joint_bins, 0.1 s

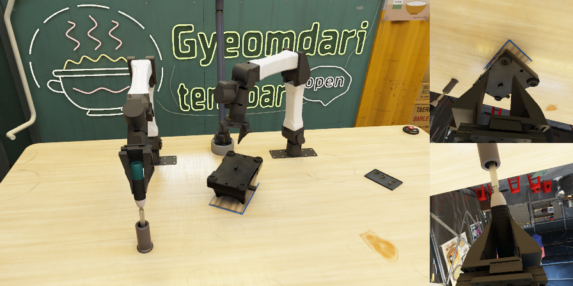R joints 0 -3 111 9 89 0, 513 -301 199, 89 1 -46, -1 100 1, 32. L joints 61 6 87 73 98 57, 209 2 165, 23 -14 -96, 6 99 -13, 48. Camera 1266 -185 761, -86 10 -49, 12 99 1

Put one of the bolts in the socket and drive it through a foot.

128 123 129 128 128 128 74 128 128 128 128 128 128 162
